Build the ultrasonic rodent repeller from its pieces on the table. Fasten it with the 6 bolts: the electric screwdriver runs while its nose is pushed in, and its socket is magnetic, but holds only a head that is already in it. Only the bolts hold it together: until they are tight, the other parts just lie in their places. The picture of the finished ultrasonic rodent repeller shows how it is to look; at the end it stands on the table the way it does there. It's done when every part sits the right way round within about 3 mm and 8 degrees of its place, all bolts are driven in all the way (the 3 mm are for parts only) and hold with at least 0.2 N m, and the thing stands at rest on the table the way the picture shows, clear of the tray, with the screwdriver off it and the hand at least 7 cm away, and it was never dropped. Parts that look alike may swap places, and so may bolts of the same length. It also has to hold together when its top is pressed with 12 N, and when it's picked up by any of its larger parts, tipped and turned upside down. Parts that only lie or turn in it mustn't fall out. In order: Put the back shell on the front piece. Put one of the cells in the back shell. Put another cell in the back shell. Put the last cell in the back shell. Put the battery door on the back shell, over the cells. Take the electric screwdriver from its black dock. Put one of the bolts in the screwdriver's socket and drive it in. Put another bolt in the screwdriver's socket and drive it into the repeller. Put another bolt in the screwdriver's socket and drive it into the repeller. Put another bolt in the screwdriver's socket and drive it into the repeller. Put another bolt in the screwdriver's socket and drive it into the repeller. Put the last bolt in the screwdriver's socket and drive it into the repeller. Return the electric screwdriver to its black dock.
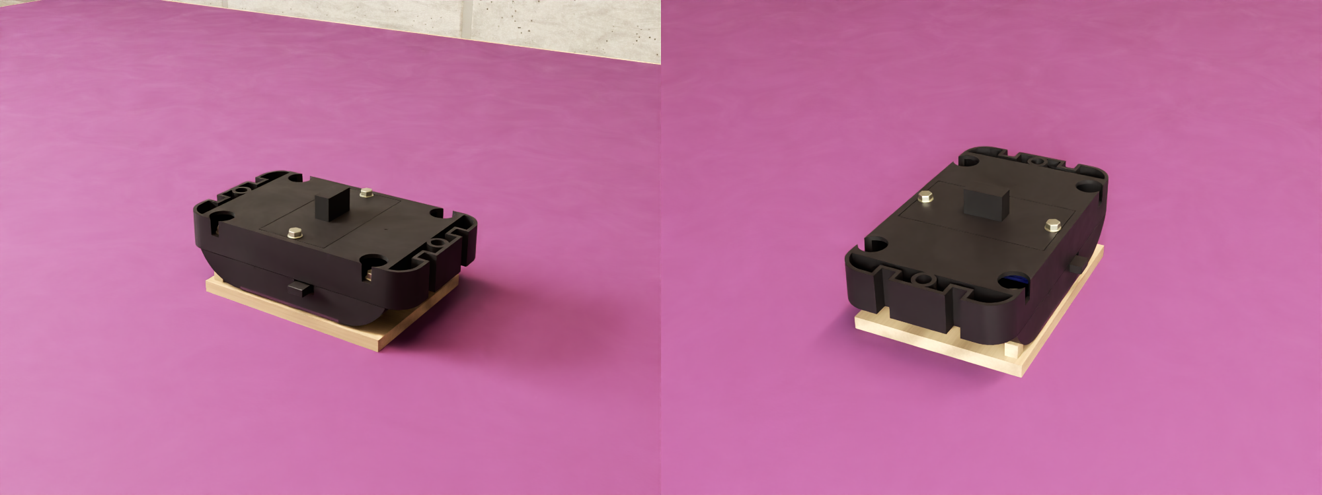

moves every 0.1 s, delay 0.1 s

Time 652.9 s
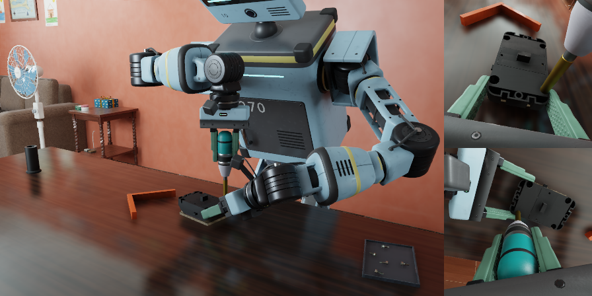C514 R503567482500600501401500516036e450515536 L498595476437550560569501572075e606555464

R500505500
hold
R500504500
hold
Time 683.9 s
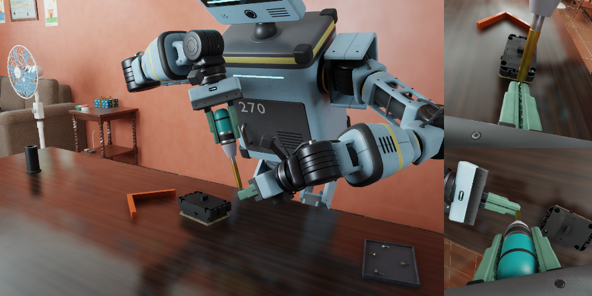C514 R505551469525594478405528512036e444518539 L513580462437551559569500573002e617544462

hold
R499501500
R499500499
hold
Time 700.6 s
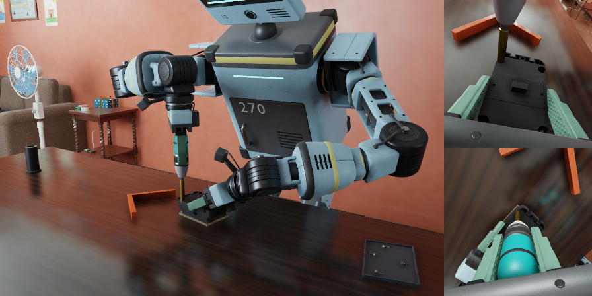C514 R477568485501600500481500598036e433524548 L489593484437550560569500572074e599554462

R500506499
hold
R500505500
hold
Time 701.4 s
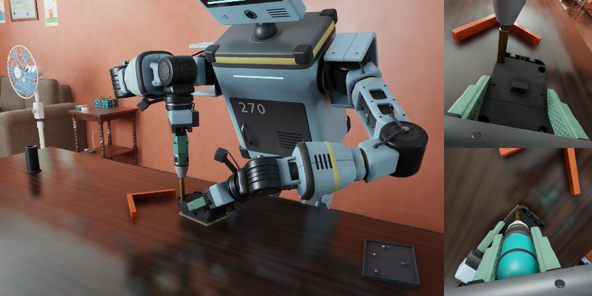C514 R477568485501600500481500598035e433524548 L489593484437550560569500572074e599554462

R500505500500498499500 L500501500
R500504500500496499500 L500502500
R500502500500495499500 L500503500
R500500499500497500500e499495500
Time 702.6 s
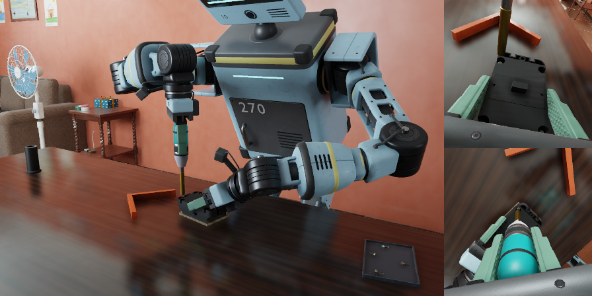C514 R477561485501600500475500597035e434520548 L489593484437550560569500572074e599554462

hold
R500500500
hold
hold
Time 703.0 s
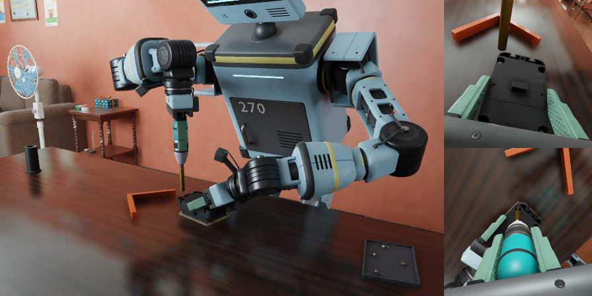C514 R477559485501600500475500597035e434518548 L489593484437550560569500572074e599554462

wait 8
L500500500500500500518
hold
hold
hold
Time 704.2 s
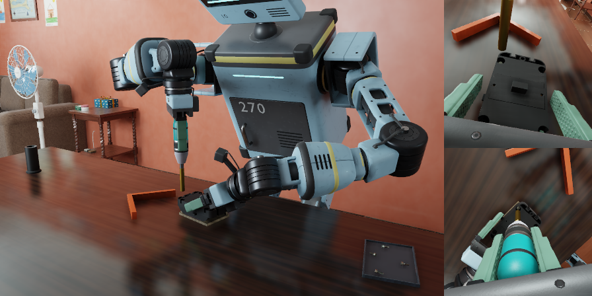C514 R477559485501600500475500597035e434518548 L489593484437550560569500572092e599554462

R500497500 L502498499
R501489499498500498500 L507490495
R505481497496501496500 L514482488
R514478492494502493500 L523476480
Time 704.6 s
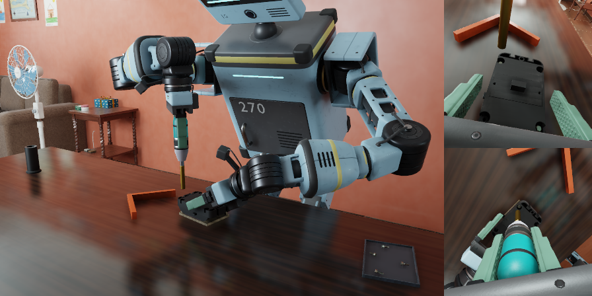C514 R477557485503600498475502597035e433518548 L491590482437550560569500572092e600553462

R524479487492502491500 L531476474499500499460
R531487484492502491500 L536483471496499493460
R536494482493501492500 L539491468492498486460
R536498482493501492500 L541498467491497484460
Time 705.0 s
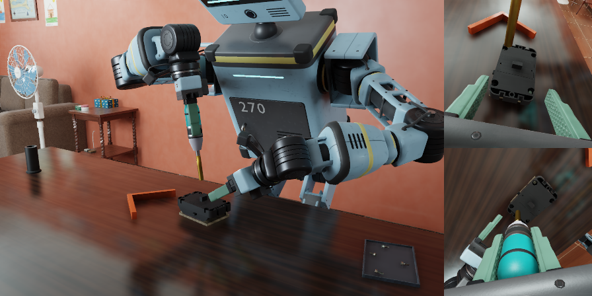C514 R488550479515598487479515597035e435517546 L505582471440557557568498573070e610546461

R534497483493502492500 L543502466491497485460e520475499
R528497487495501494500 L543503467491497485469
R521497491496501496500 L542503467490497485500
R513498494497501497500 L544504467490497485500
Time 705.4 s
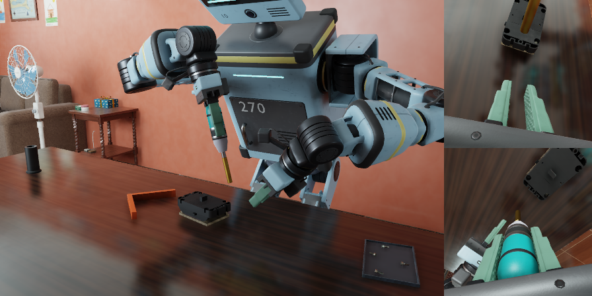C514 R500549472523595480483525595035e441519541 L521582458451574546564494577019e619535460

R507498496498500498500 L545503466490496485500
R503499498 L545503465490496485500
L543504466490496486500
R500499500 L543503466489496486500e511488503
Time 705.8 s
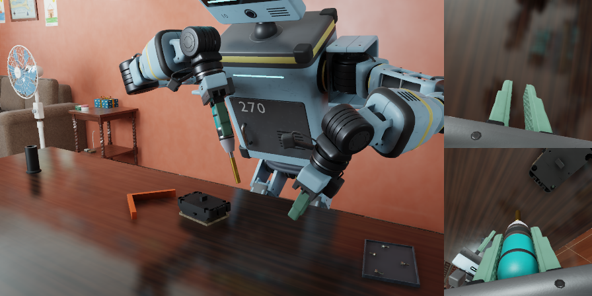C514 R504549470526594477484528595035e443519540 L542584441469590530558493581017e626530461

L544503465489496486500
L544501466489496486500
L544502466488496486500
L542504467488496486500
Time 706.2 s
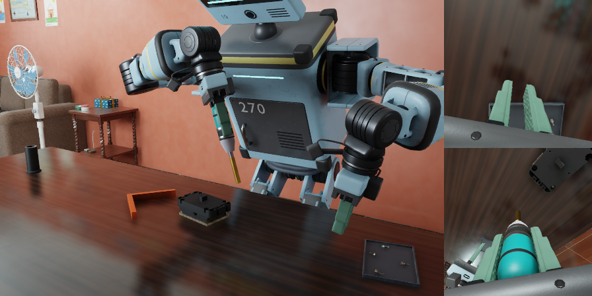C514 R504549470526594477484528595035e443520540 L561585426486598513551496586017e631526463

L538507471489496488500
L527512479493497492500
L516516488
L508515494
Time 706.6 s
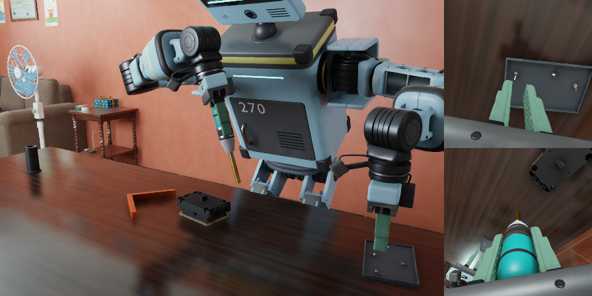C514 R504549470526594477484528595035e443520540 L574589415500600500546500589017e633525464

L504510497
L501505499
hold
hold
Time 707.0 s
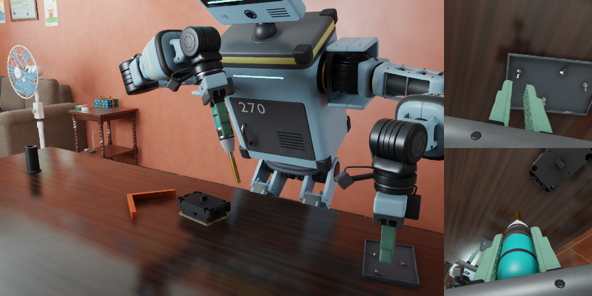C514 R504549470526594477484528595035e443520540 L576593414500600500546500589017e633527464

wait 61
L500500500500500500492
L500503500500499500500
L500507500
L500511501500498501500
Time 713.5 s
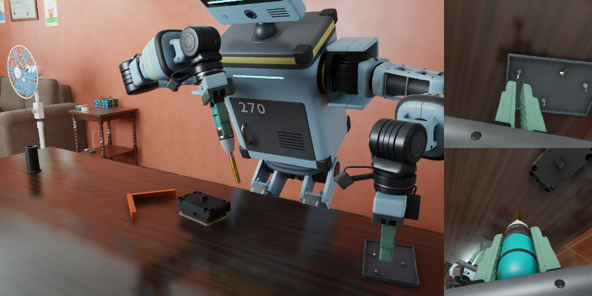C514 R504549470526594477484528595035e443520540 L576593414500600500546500589008e633527464

L499514501500497501500e498501499
L500513500500497500500
L500509499
L501507500
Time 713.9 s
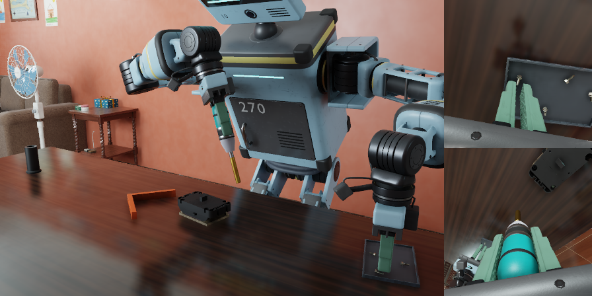C514 R504549470526594477484528595035e443519540 L576598414500600500543500590008e633528464

L500506500
L500504500
hold
L500500500
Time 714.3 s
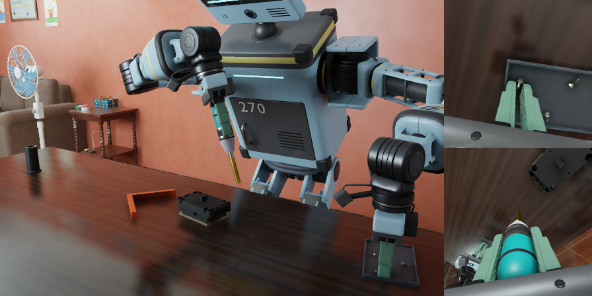C514 R504549470526594477484528595035e443520540 L576601414500600500542500591008e632529464

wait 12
L500500500500500500492
hold
hold
hold
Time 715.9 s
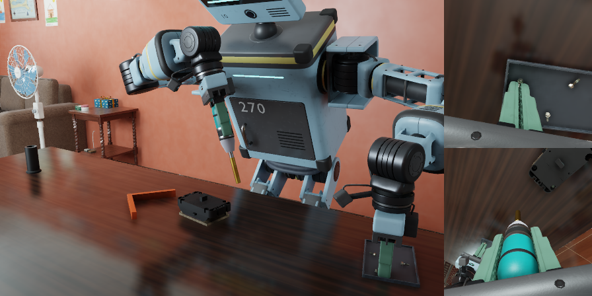C514 R504549470526594477484528595035e443520540 L576601414500600500543500591002e632529464

L500495501502501502500
L499483503505502505500
L494471507508503509500
L483464514511505513500
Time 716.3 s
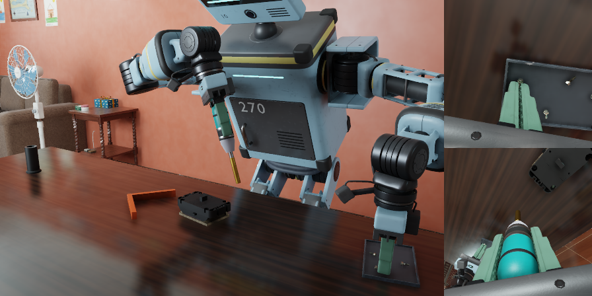C514 R504549470526594477484528595035e443520540 L576598414497600503544499590002e633528464

L471468522513506516500
L460479528514507518500
L453490532514507518500
L451495534514506518500e489507495
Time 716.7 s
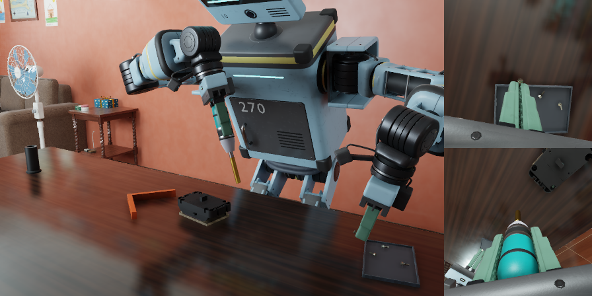C514 R504549470526594477484528595035e443520540 L564585423476595522552494585002e633527464

L451496536513506518500
L451495537511506518500
L451495537511505518500
L452495536511504518500
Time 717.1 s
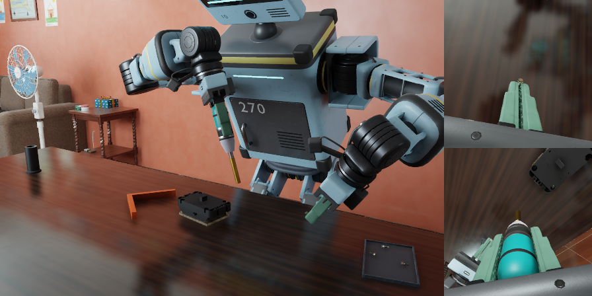C514 R504549470526594477484528595035e443520540 L544583438456580542562493578002e628531462

L453495534511504518500
L454493533511504519500
L460493530509503517500e485516499
L470497524
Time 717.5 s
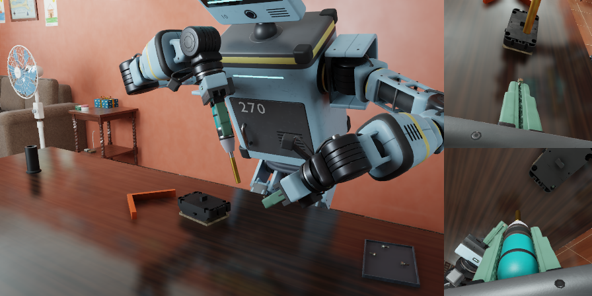C514 R504549470526594477484528595035e443520540 L523581454441557557568498573002e621539462

L479500518
L487501511500500500500
L493501507
hold
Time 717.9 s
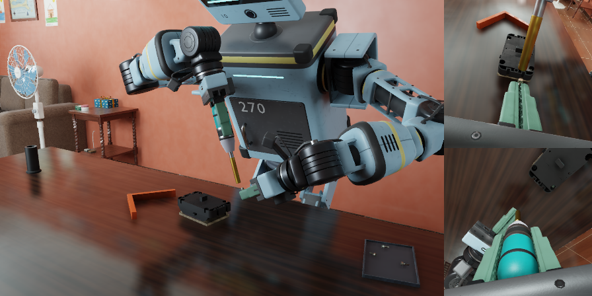C514 R504549470526594477484528595035e443519540 L513580462438550560569500572002e617542461

hold
hold
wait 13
R501500500
R501502501500500499500
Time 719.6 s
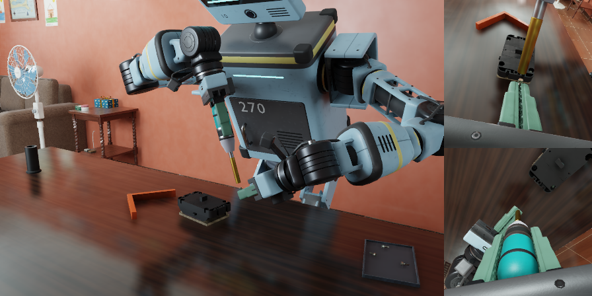C514 R504549470526594477484528595035e443519540 L513580462438550560569500572002e617542461

R501503500
R501503499 L500499500
R501503499
R500503500
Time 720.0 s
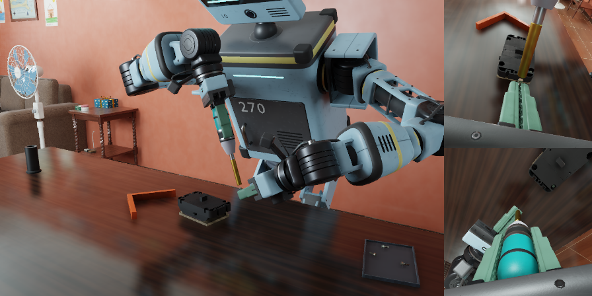C514 R505550470527594477484528595035e443520540 L513580463438550560569500572002e617542461

R500502500
R501502500
R501502500
R500499500
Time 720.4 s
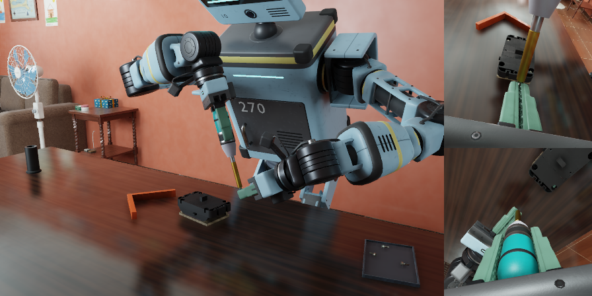C514 R505551470527594477484528595035e443521540 L513580462438550560569500572002e617542461

hold
hold
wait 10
R500500500
R500501500499497501500
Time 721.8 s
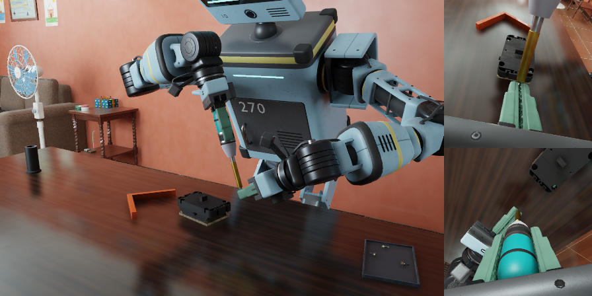C514 R505551470527594477484528595035e443521540 L513580462438550560569500572002e617542461

R500501500495483505500
R500501500492468508500 L500499500
R500500500490461510500
R500501500489459511500
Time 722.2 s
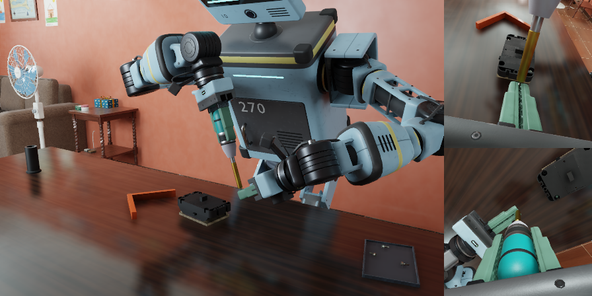C514 R505552470527594478453533582035e443521540 L513580462438551560569500572002e617542461

R500501500489459511500
R500501500489459510500
R501501500490462510500
R501501500492470508500
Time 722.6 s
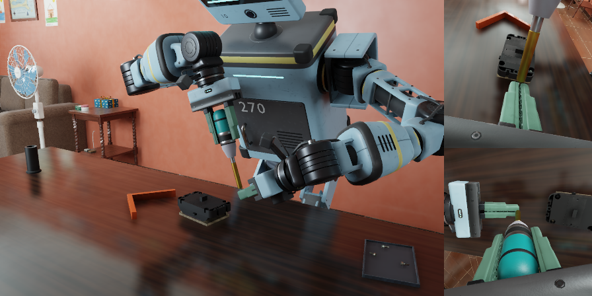C514 R505552470526594478412532534035e444520540 L513580462438551560569500572002e617542461

hold
R501502500500499500500
R501502500501503499500
hold
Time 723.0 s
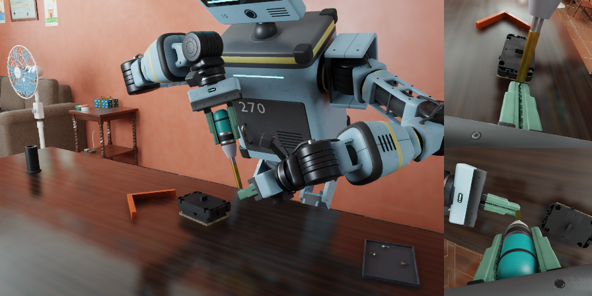C514 R505552469525594478406529516035e444520539 L513580462438551560569500572002e617542461

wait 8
R500501500
R500500501501504499500
R500500501505517496500
R501501500509531492500
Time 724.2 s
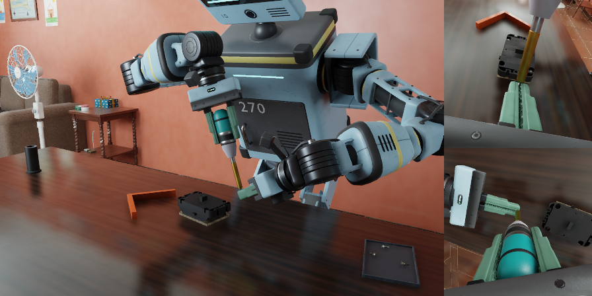C514 R505552470525594478406530519035e444520540 L513580462438551560569500572002e617542461

R501501500511539490500
R500501500511541490500
R500501501511542489500
R500501501511541489500
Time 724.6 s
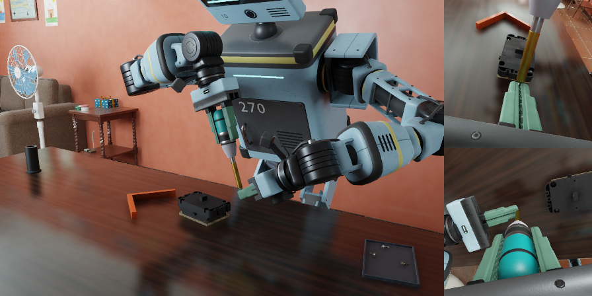C514 R505552470526594477439534572035e444520540 L513580462438551560569500572001e617542461

R501501501511538491500
R501502500509531492500
hold
R501502499501501499500
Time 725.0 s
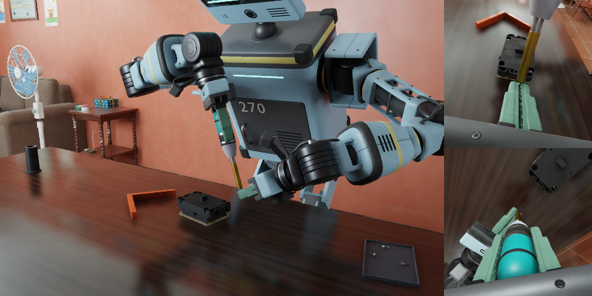C514 R505552470526594476487528595035e443521540 L513580462438551560569500572002e617542461

hold
R501501500499498501500
R501501500
R501501500500499500500
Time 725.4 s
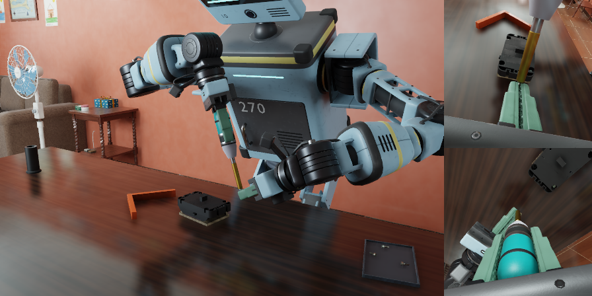C514 R505552470526594476485528595035e443522540 L513580462438551560569500572002e617542461

hold
hold
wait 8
L499499500500500501514
L499499500500500501510
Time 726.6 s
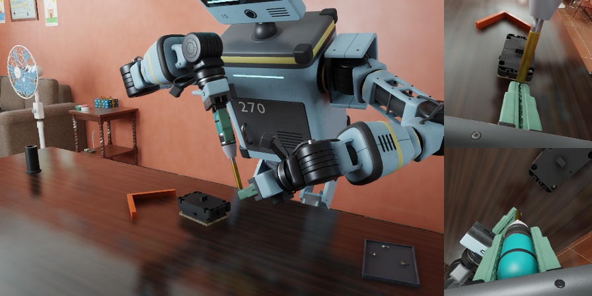C514 R505552470526594476485528595035e444521540 L513580462438551560569500572002e617542461

L500500501
hold
R499498500 L501501500501500499540
R495492502503500504500 L501500500500500499540
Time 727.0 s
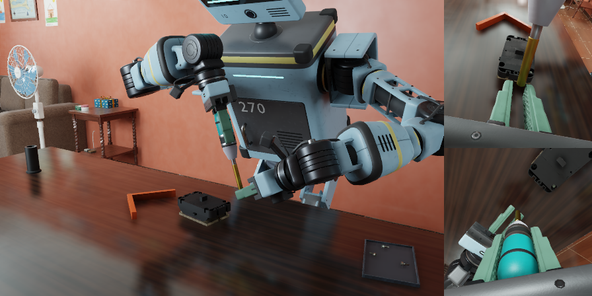C514 R505553470526594477484528595035e444522540 L513580463437550560569501572016e617542461

R489486505508500509500 L500500500500500500540
R480494503513500514500 L500500500500500500540
R471509498517500518500 L500501500500500500540
R473517497514500515500 L495504503500500500540
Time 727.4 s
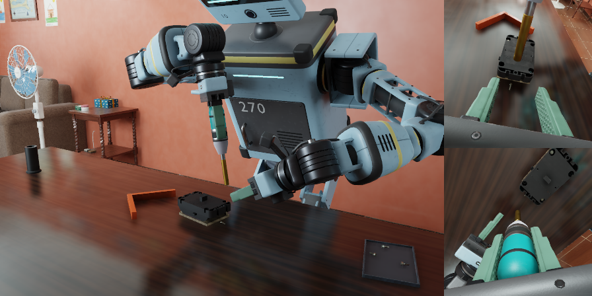C514 R499551471511599491481511598035e447516537 L513580463438551560569500572057e617542461

R484518498506500507500 L490509508500500500528
R492516500 L484514514
R496512500 L480517518
L478520520
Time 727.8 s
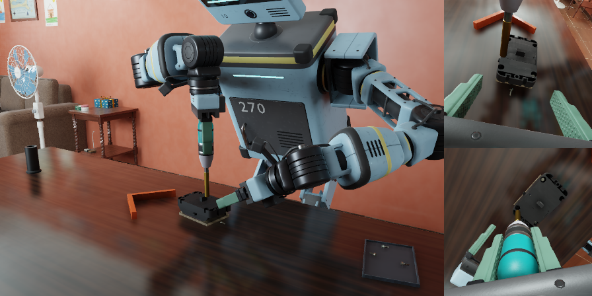C514 R492558471502600500481500598035e452515535 L508584467438551560569500572092e614544461

R501502500 L478521519
L482518516500500501500
R500499501 L488515512
L493511508
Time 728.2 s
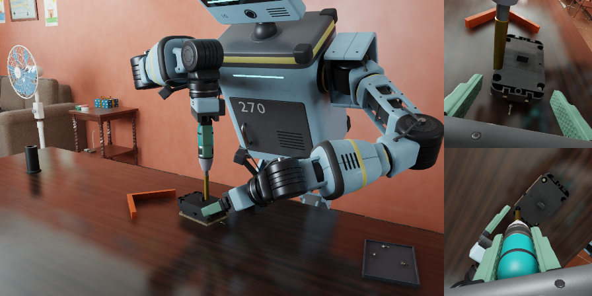C514 R492559470502600500481500598035e452516535 L499592474438550560569500572092e607550461

L496507505500499500460
L498503503500500500460
L499501502500500500460
L500500500500500500490
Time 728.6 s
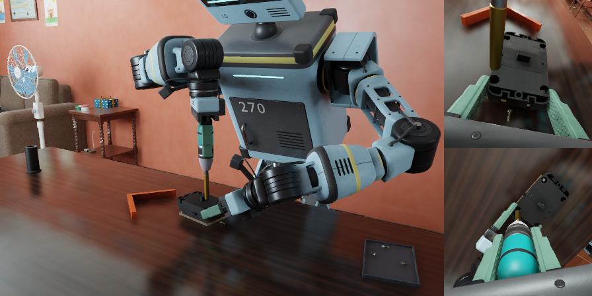C514 R492559471502600500481500598035e451516535 L498595476437550560569500572075e605552462

L500500500500500500490
L500500500500500500490
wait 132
R499495501
R497487503
R490482509 L499500501
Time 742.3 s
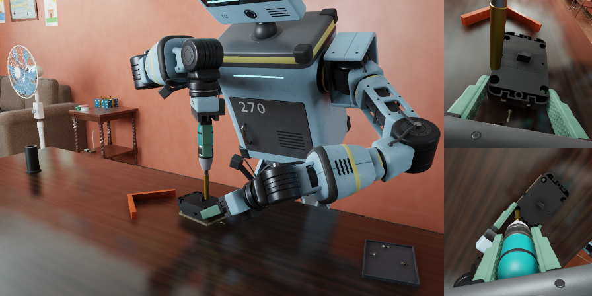C514 R492559471502600500481500598035e451516535 L498595476437550560569500572075e605552462

R479484519 L496500504
R471489527e466488522 L492500508
R468494530 L488500511e491499498
R468495530501500500500 L489501511
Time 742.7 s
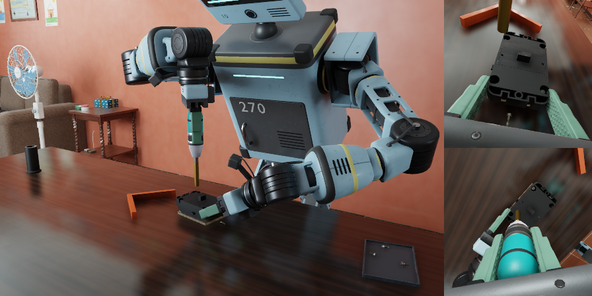C514 R485553478501600500481501598035e442512541 L496595478437550560569500572075e604552462

R469495530 L491501509
R472495528 L494501507
R477496522 L495500505
R484497515 L497500503
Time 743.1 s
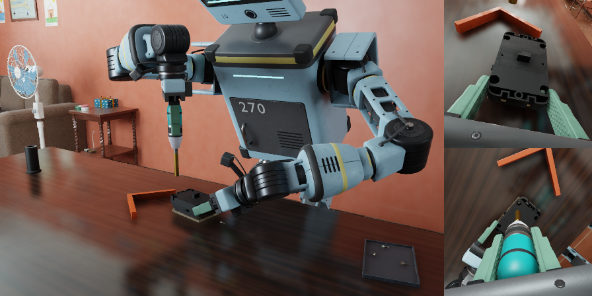C514 R472551491501600500481500598035e429512553 L492595481437550560569500572075e601552462

R489497510e491496511
R494498506 L500500500500500500517
R497498503
hold
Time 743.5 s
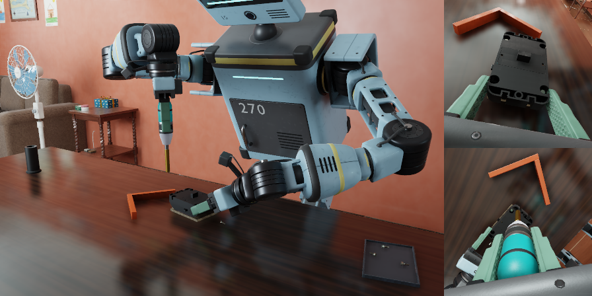C514 R466550496502600501481500598035e424511558 L492595482437550560569500572082e601553461

hold
L502497498
L507488494
L512479489499500499460
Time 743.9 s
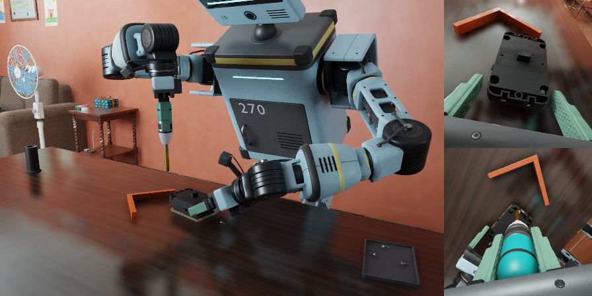C514 R466550496501600501481500598035e424511559 L492595482437550560569500572092e601552461

L516474485498500498460
L516478485494500493460e509472494
L511492489487500485460
L506503493481501480460
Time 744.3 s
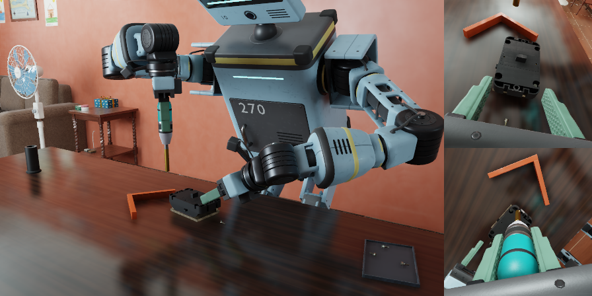C514 R466550496502600501481500598035e424511559 L498585476440555557569500572061e606544459

L505509495479501478471
L505506493478501478500
L506507493479500478500
L506506492479500477500
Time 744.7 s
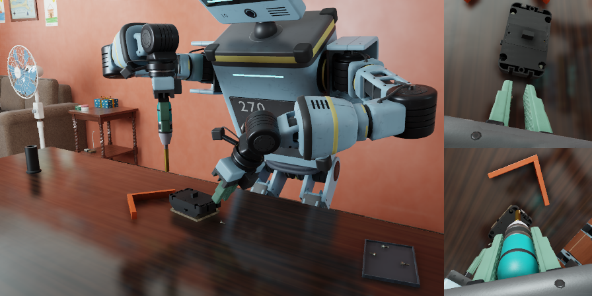C514 R466550496501600501481500598035e424510559 L500587473462585537570501571017e598531455

L506505493479501477500e460473500
L505505494481501480500
L504506495486500485500
L503507496491500491500
